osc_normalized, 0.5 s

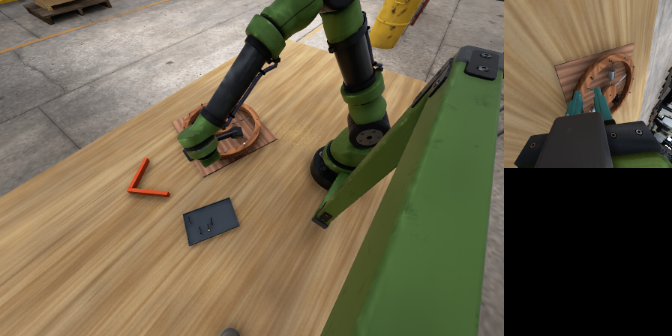R 347 257 106, 49 -31 -82, 81 -18 56, 24. Camera 23 444 534, 34 -44 -83, -79 -61 0

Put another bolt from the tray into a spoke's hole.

[-0.197, 0.240, -0.006, -0.303, 0.140, 0.464, 0.49]
